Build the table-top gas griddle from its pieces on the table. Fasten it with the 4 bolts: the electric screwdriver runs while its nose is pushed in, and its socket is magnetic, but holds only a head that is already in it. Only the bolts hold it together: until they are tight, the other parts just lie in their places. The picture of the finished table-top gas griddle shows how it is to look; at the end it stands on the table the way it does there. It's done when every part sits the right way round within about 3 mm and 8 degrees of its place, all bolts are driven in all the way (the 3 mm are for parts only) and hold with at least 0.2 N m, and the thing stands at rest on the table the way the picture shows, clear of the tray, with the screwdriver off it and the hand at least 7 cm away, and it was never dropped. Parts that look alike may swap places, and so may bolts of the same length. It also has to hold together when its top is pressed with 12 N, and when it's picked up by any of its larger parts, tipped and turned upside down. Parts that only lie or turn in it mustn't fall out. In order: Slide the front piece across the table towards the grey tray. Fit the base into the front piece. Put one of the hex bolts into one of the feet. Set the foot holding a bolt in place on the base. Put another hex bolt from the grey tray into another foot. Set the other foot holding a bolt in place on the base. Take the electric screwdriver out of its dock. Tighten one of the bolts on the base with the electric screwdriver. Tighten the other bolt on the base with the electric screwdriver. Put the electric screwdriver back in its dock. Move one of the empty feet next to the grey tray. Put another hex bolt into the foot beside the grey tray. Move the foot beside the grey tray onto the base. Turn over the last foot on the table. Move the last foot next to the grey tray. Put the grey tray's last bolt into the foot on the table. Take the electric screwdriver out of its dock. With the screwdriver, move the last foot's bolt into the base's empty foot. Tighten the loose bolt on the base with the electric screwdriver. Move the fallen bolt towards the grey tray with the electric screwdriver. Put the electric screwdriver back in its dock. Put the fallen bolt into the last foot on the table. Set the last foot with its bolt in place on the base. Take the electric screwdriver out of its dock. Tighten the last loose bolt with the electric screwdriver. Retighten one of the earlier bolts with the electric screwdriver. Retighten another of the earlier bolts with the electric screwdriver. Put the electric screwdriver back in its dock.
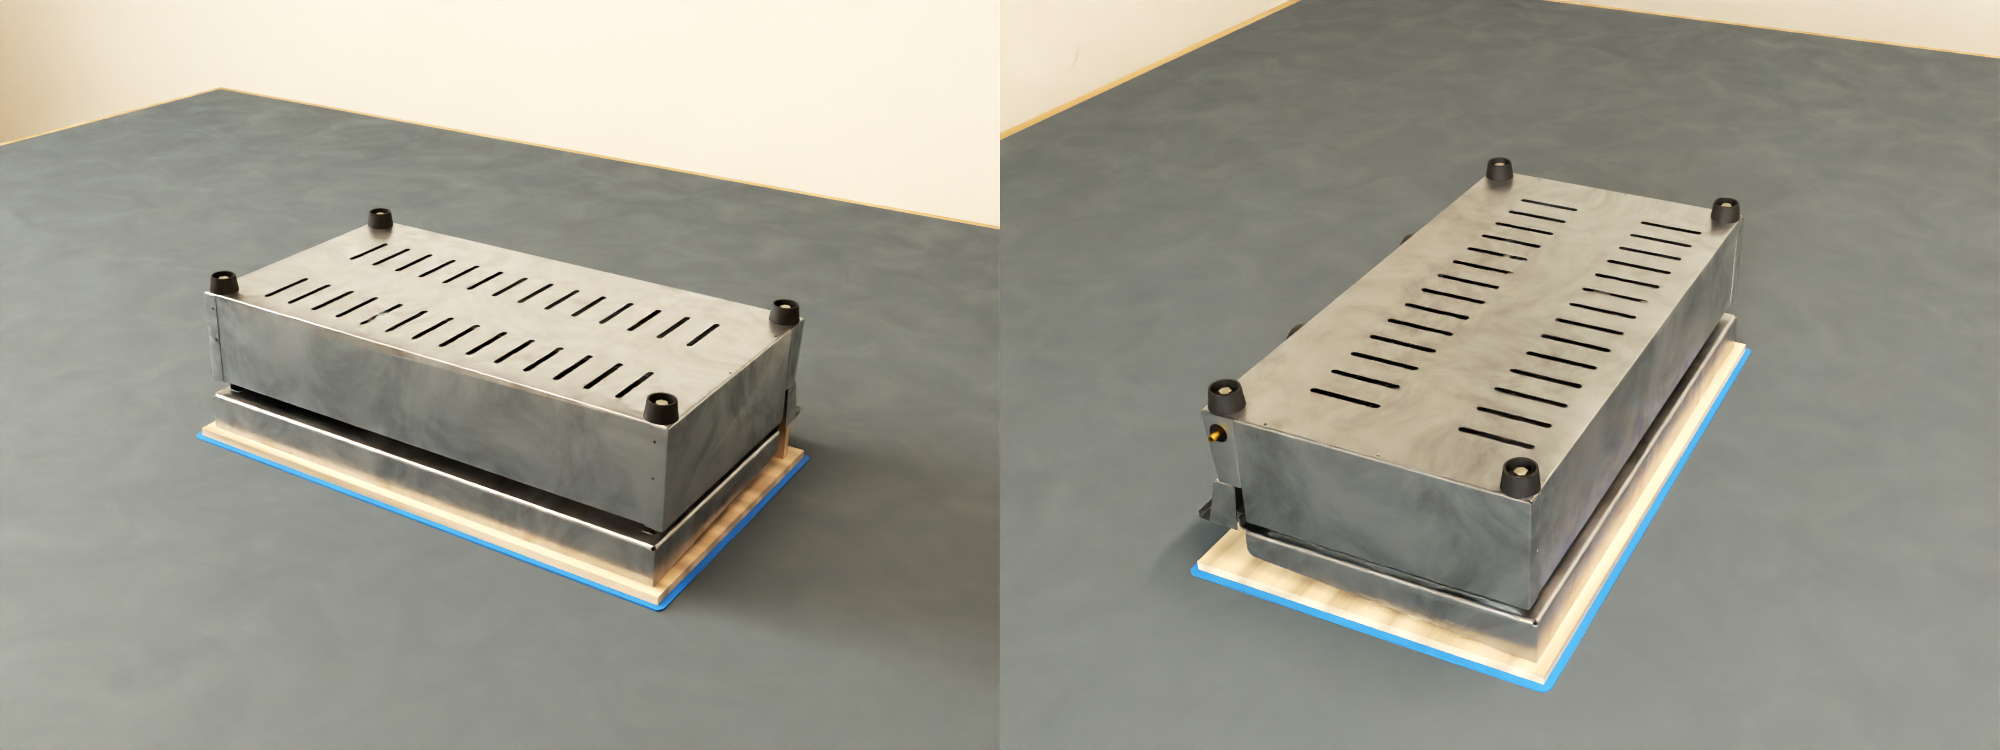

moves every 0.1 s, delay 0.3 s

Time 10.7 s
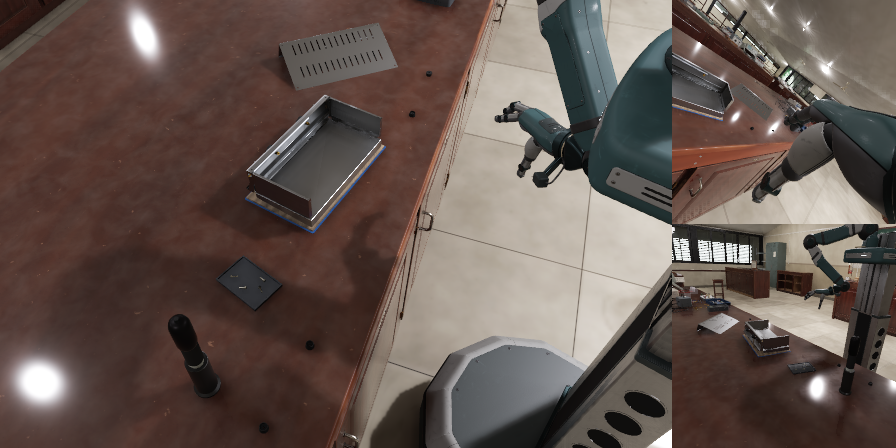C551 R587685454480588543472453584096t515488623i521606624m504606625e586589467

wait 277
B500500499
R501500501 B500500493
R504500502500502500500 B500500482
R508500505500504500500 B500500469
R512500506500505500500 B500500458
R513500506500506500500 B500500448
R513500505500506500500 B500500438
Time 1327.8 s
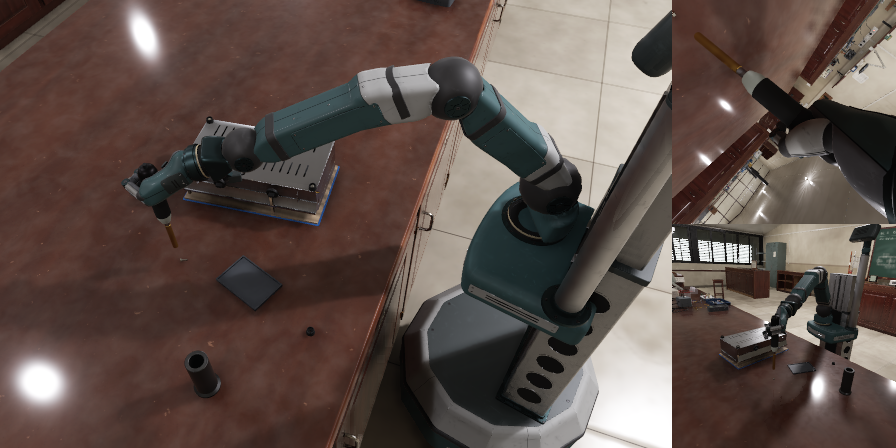C551 R406679427417520553450517415000t536565601i520536571m506535570e547635432

hold
hold
hold
hold
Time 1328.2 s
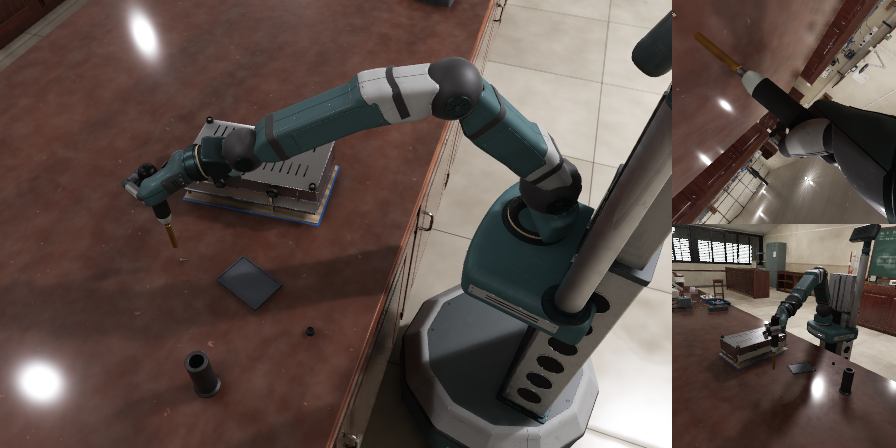C551 R406679427417520553450517415000t536565601i520536571m506535570e547635432

hold
hold
hold
hold
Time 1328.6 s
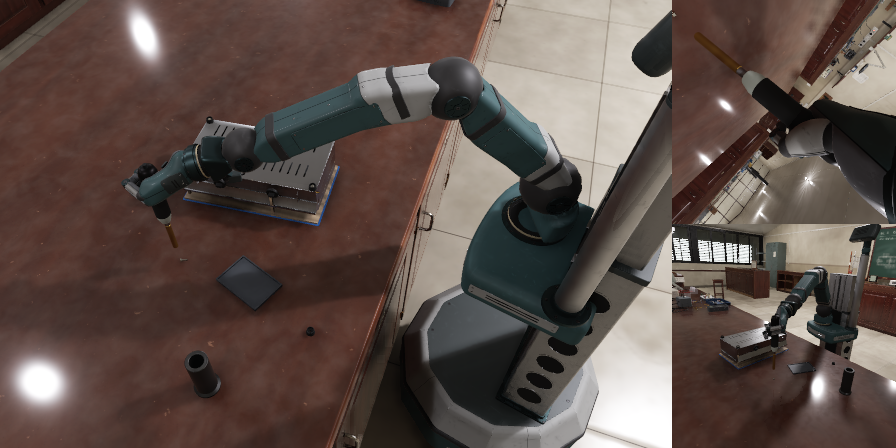C551 R406679427417520553450517415000t536565601i520536571m506535570e547635432

hold
hold
Rm500510483
hold
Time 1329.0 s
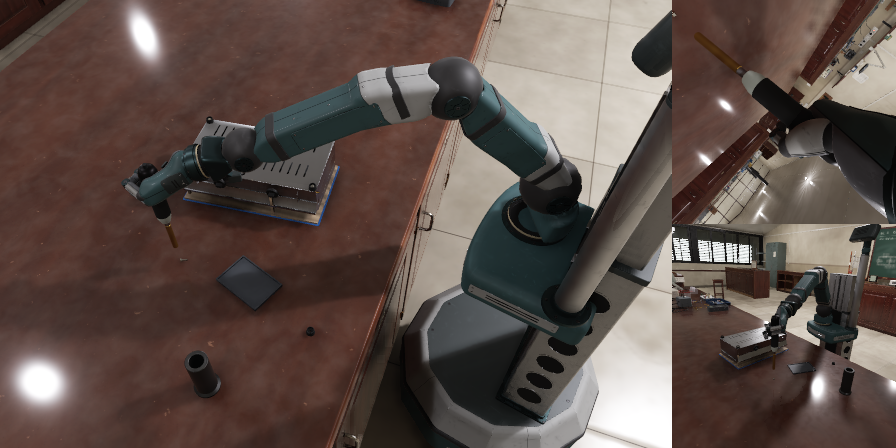C551 R406679427417520553450517415000t536565601i520536571m506535570e547635432

hold
hold
hold
hold
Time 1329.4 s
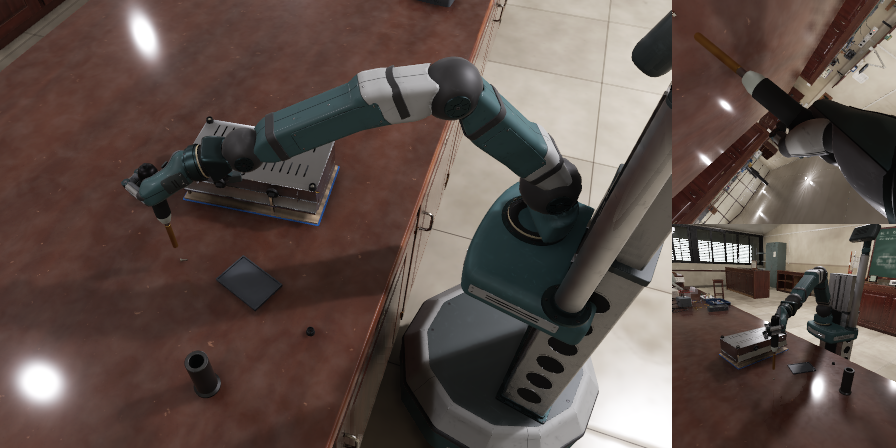C551 R406679427417520553450517415000t536565601i520536571m505535570e547635432

hold
hold
hold
hold
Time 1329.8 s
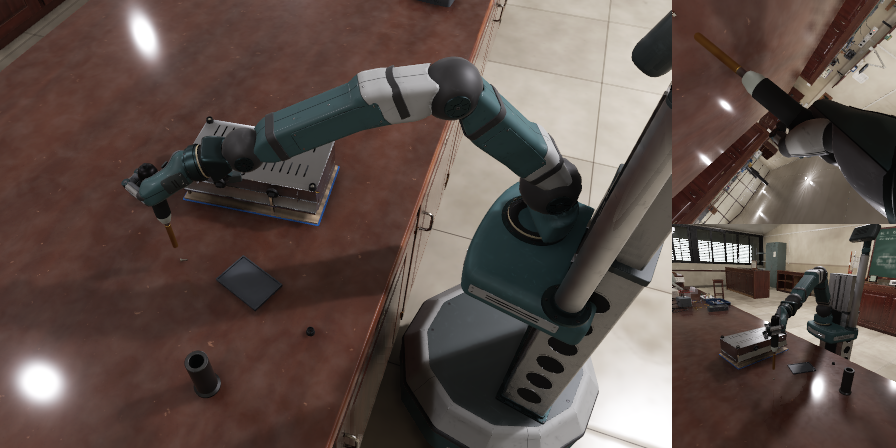C551 R406679427417520553450517415000t536565601i520536571m505535570e547635432

hold
hold
hold
hold
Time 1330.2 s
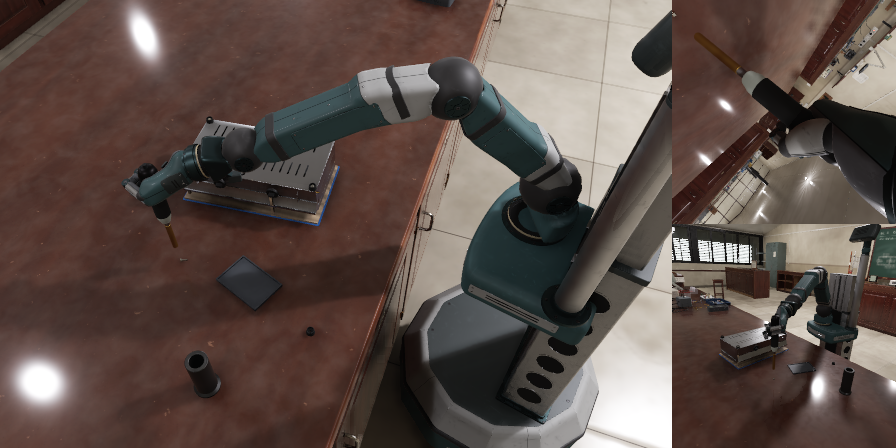C551 R406679427417520553450517415000t536565601i520536571m505535570e547635432

Rm501510484
hold
hold
hold
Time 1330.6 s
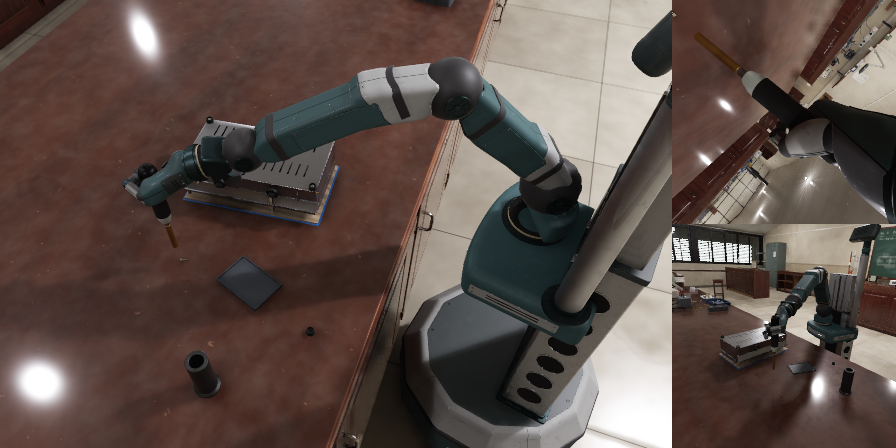C551 R406679427417520553450517415000t536565601i520536571m505535570e547635432

hold
hold
hold
hold
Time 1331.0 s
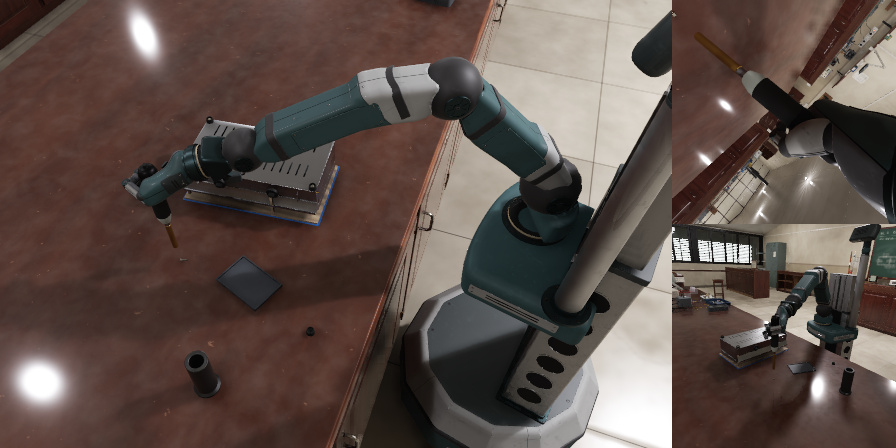C551 R406679427417520553450517415000t536565601i520536571m506535570e547635432

hold
R501498497
R504496488499498499500
R507493477499497499500
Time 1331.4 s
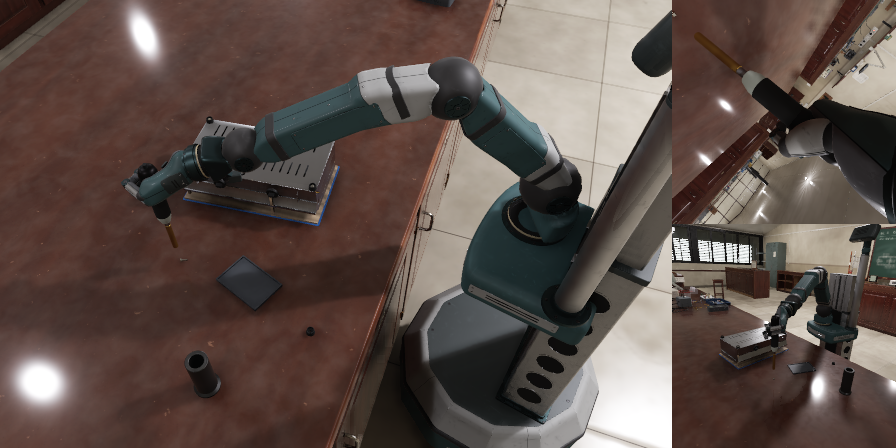C551 R406679427417520553450517415000t536565601i520536571m506535570e547635432

R511489465500495499500
R514486458500493500500
R516485452500493500500
R516485451499492499500m500510484
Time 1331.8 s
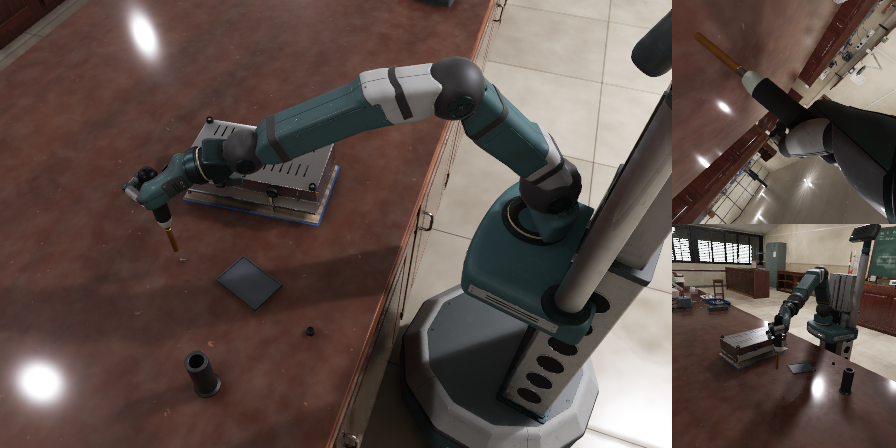C551 R407677421416521550453517413000t536565601i520536571m506535570e549633430

R516485451499492499500
R515484451500492499500
R515483451500492500500
R515483450499492500500
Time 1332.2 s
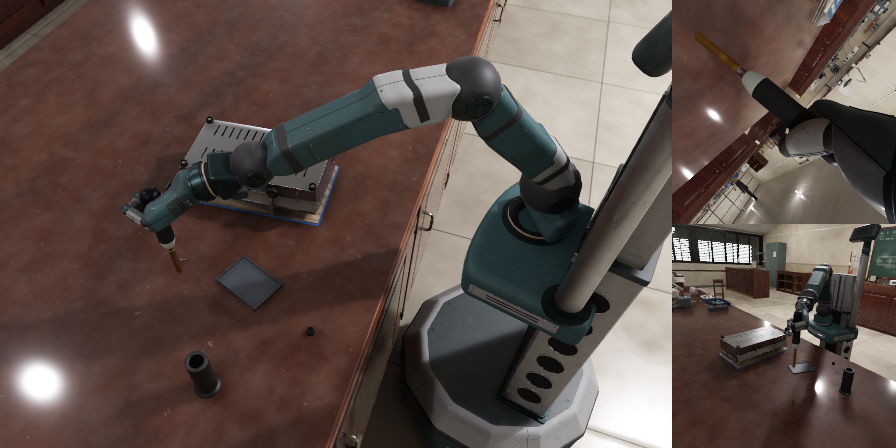C551 R414671399411520540463517409000t536565601i520536571m505535570e554630425

R516484449499492499500
R517484449500492499500
R517485450500492499500
R516486452499492500500
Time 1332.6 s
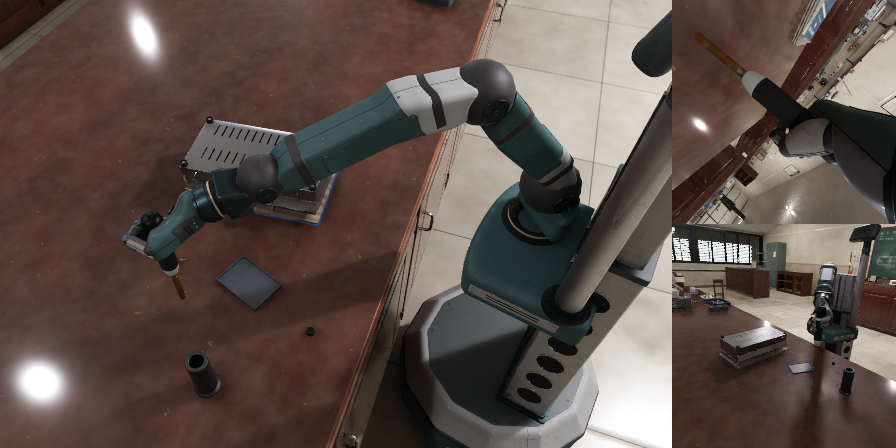C551 R419665381407520531472516405000t536565601i520536571m505535570e557629420

R514490456499493500500
R511496463500494499500
R507506477
R503513491
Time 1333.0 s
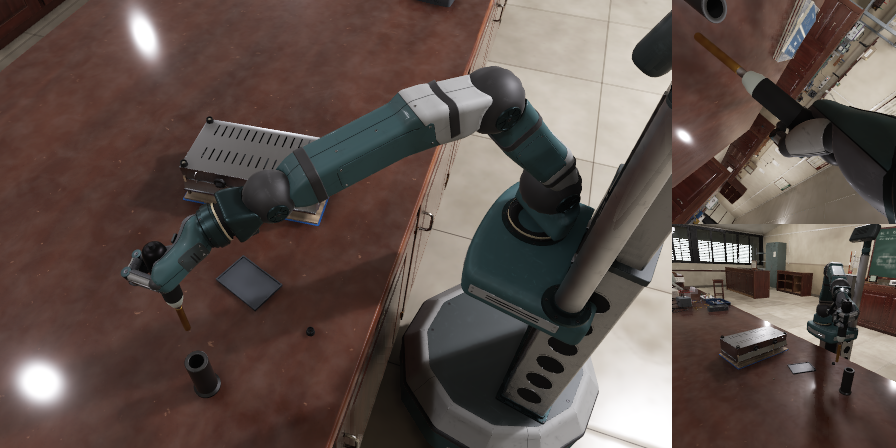C551 R425659361404520521482516403000t536565601i520536571m505535570e559629415

R501510498
hold
R502499499
hold
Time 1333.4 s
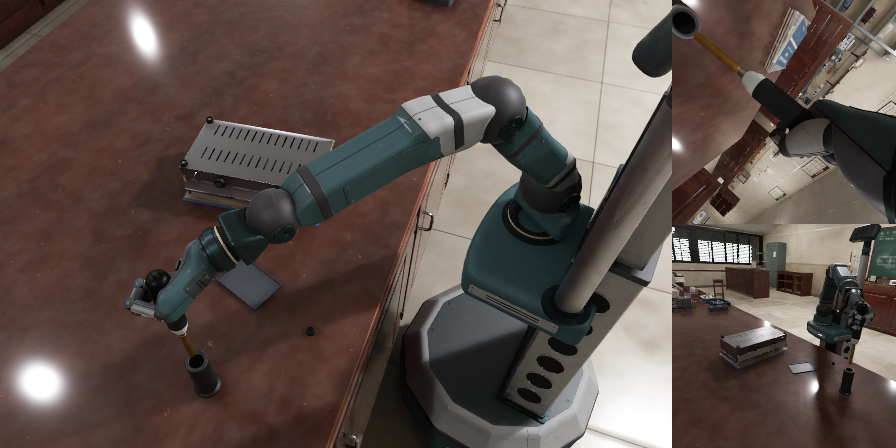C551 R427663354404521517486517402000t536565601i520536571m505535570e558630413

hold
hold
hold
hold
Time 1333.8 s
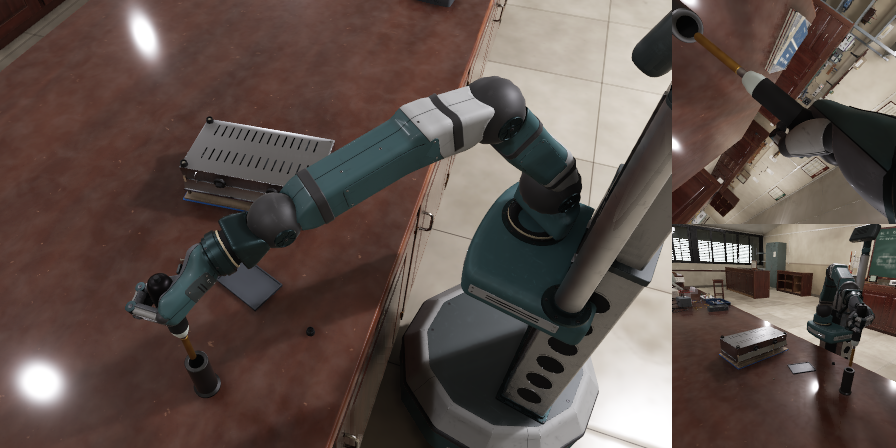C551 R427663353404521517486517402000t536565601i520536571m505535570e558630413

hold
hold
hold
hold
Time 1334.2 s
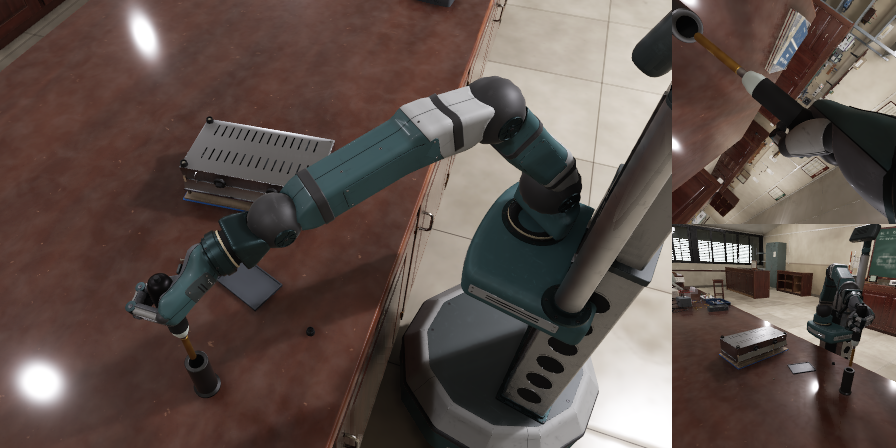C551 R427663353404521517486517402000t536565601i520536571m505535570e558630413

hold
Rm501510484
hold
hold
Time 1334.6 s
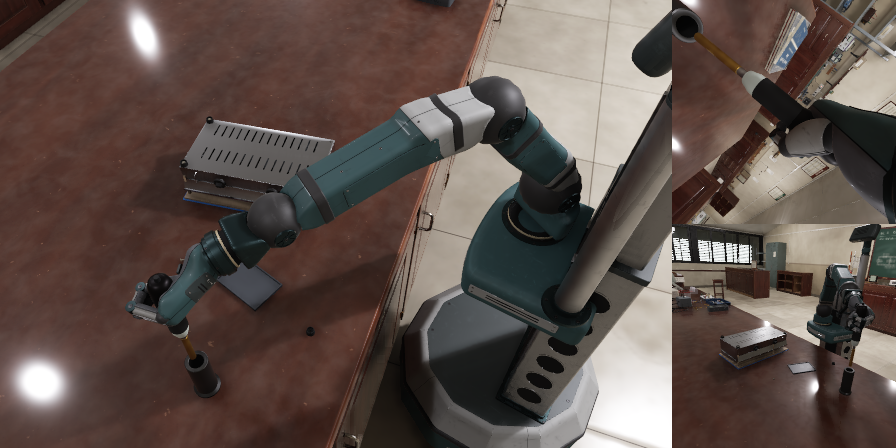C551 R427663353404521517486517402000t536565601i520536571m505535570e558630413

hold
hold
hold
hold
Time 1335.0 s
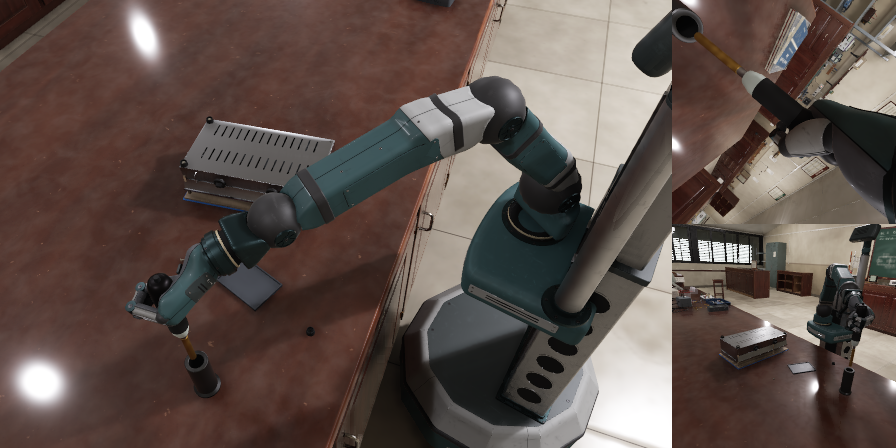C551 R427663353404521517486517402000t536565601i520536571m506535570e558630413

hold
hold
hold
hold
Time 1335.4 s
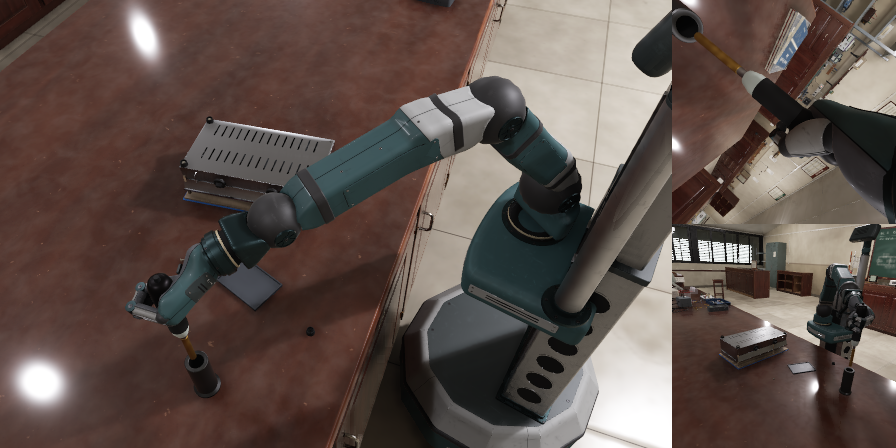C551 R427663353404521517486517402000t536565601i520536571m506535570e558630413

hold
hold
hold
hold
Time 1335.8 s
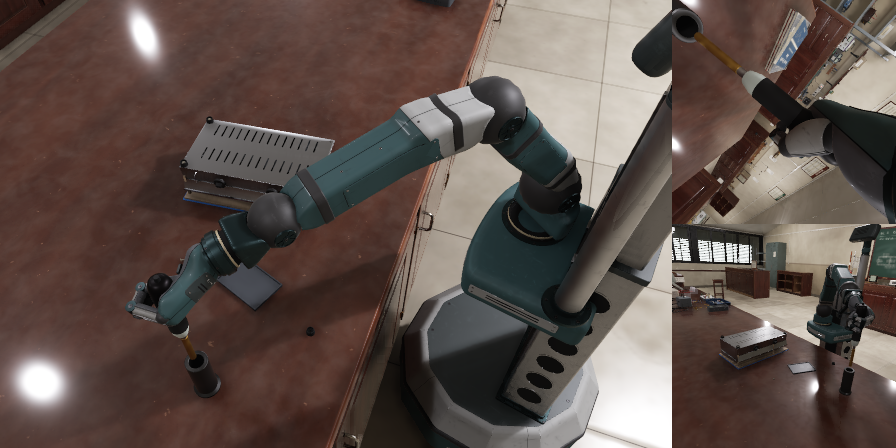C551 R427663353404521517486517402000t536565601i520536571m506535570e558630413

hold
hold
hold
hold
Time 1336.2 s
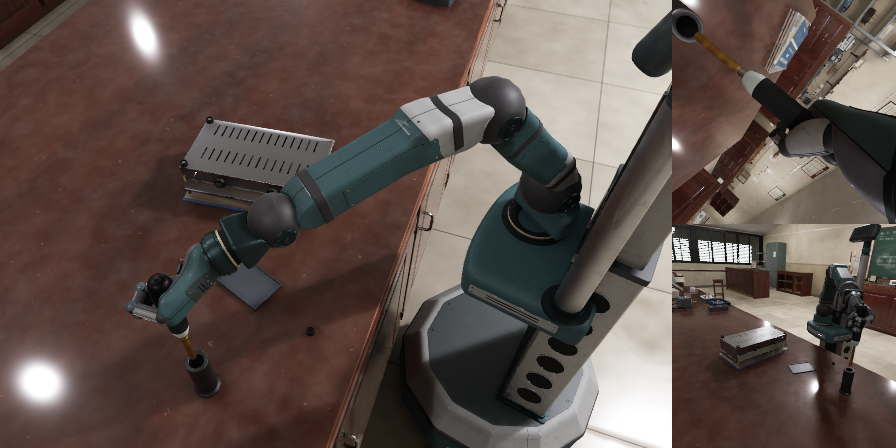C551 R427663353404521517486517402000t536565601i520536571m506535570e558630413

R501502500
R501507501
R501514501
R501521501
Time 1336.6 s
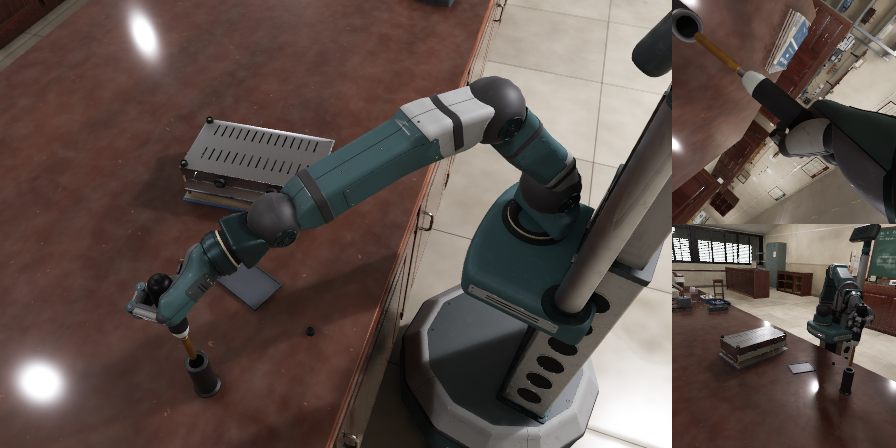C551 R427663353404521517486517402000t536565601i520536571m506535570e558630413

R501525501
R501526501
R501526501
R501526500m500510483
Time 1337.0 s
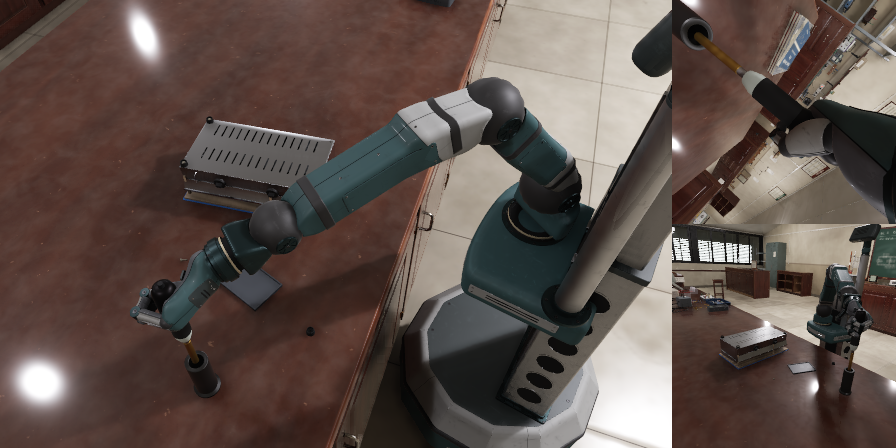C551 R427670354404521517486517402000t536565601i520536571m506535570e557631412

R500524499
R501520499
R501514500
hold
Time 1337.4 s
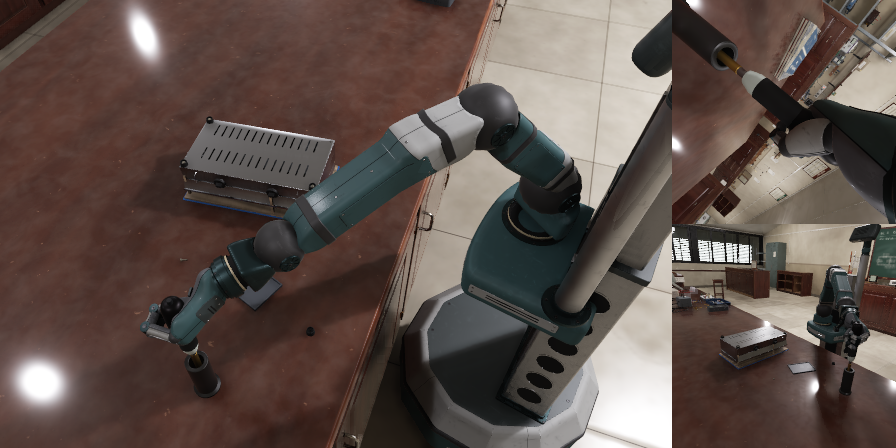C551 R427682354404520518486517402000t536566601i520536571m505535570e555633411

R501500500
hold
hold
hold
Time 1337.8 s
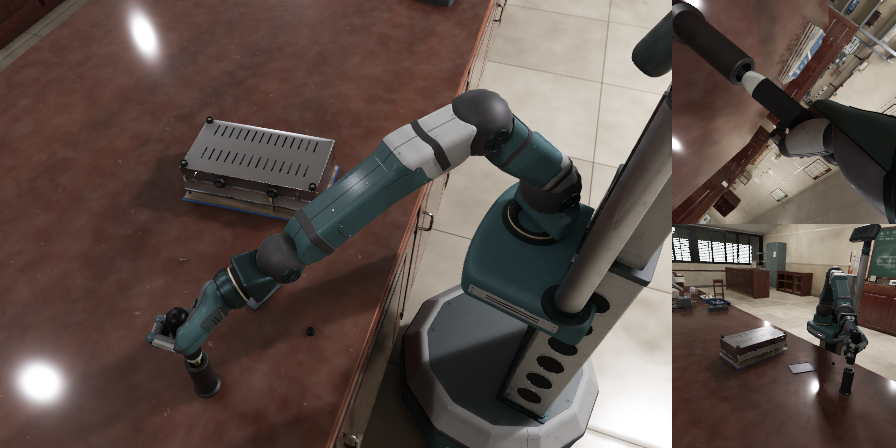C551 R427686354404520518486517402000t536566601i520536571m505535570e554634411

R501500500
R501502499
R501504499
R501505499
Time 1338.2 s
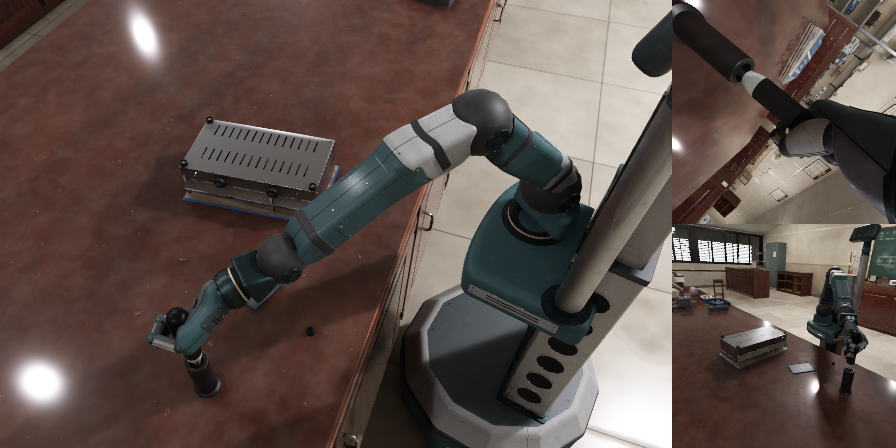C551 R428686354404520517486517402000t536565601i520536571m505535570e554634411

R501504500
R501504500m501510484
R500504500
R500504500
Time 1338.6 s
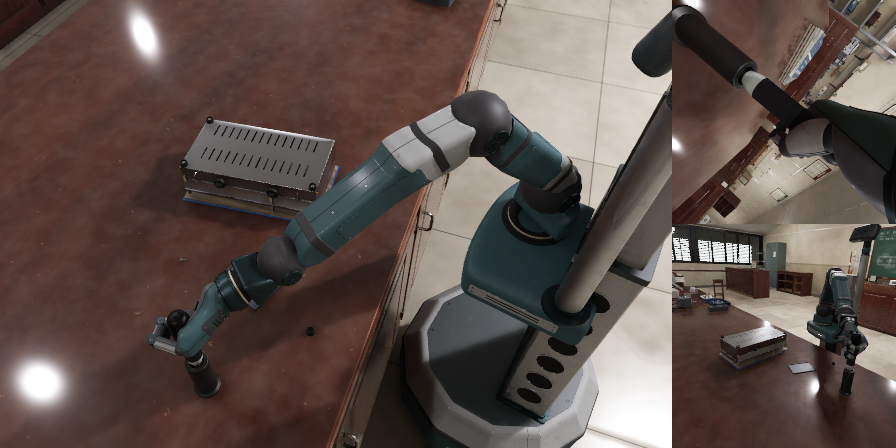C551 R428688354404520517486517402000t536566601i520536571m505535570e554635410

R500503500
R501504500
R501504500
R501505500
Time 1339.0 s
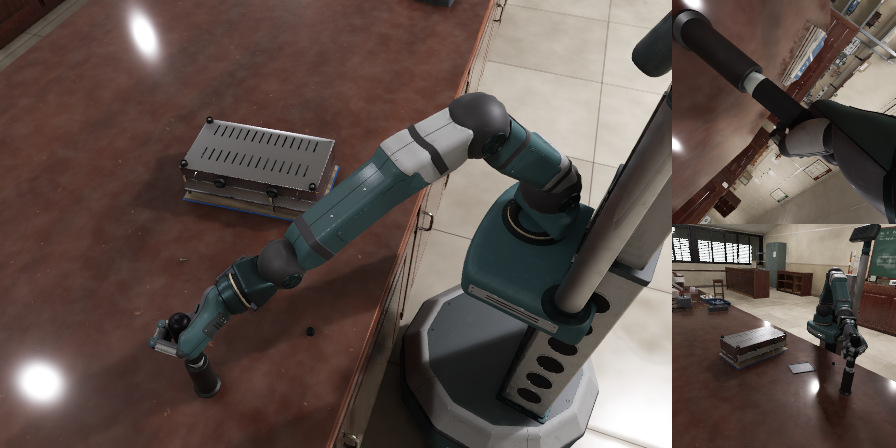C551 R428690354404521517486517402000t536566601i520536571m506535570e553635410

R500499500
hold
hold
hold
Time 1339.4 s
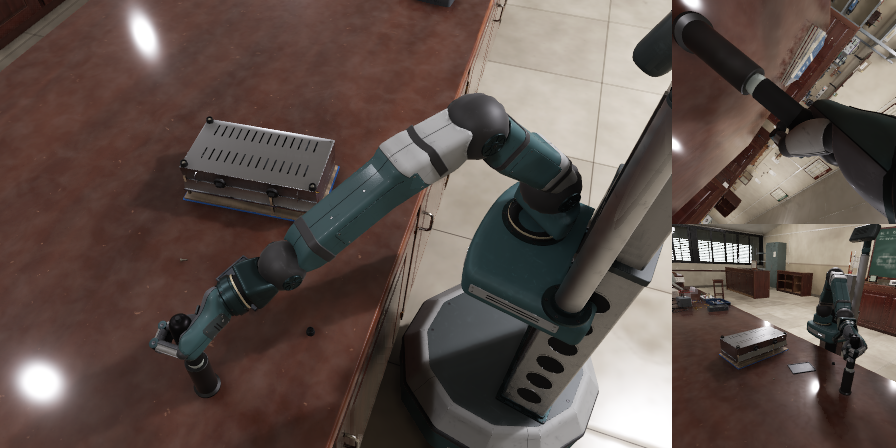C551 R428690354404521518486516402000t536566601i520536572m506535570e553636410

R501499500
hold
Rt498500500i501504494m500501497
Rt499494506i500500504m500502500
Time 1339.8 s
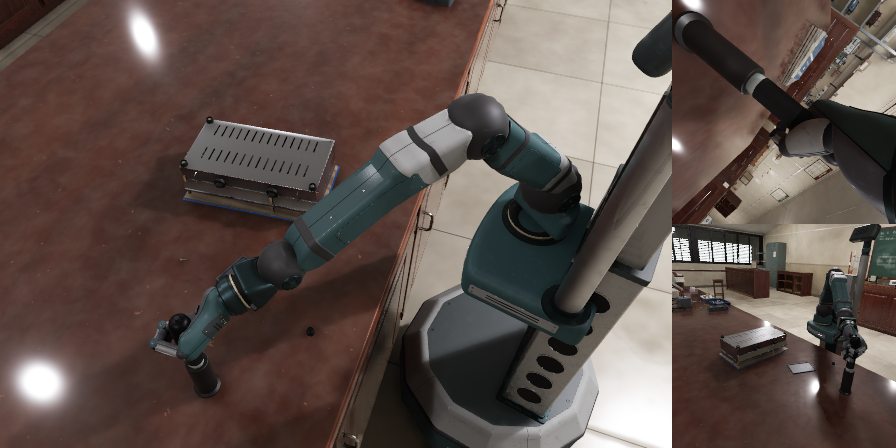C551 R427690354404521518486516402000t536566601i520536571m506535570e553636410

R501500499t496478518i501506532m500505519
Rt490455523i502534551m499531546
Rt484442515i504568543m499562548
Rt484452504i501561518m499556530
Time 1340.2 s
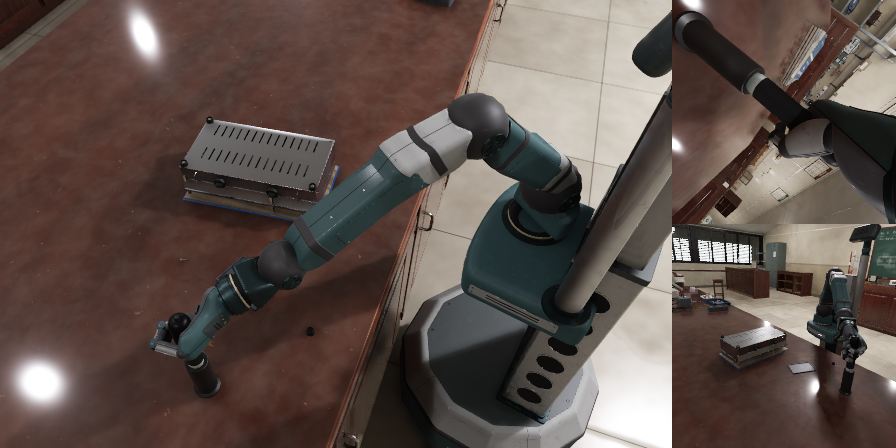C551 R427690354404521518486516402000t536559606i520535576m506535574e553636410

R501500499500500501500t488468497i500532500m500539507
Rt493484497i498509498m500518500
R500500500500500500500t497492498i499504498
hold
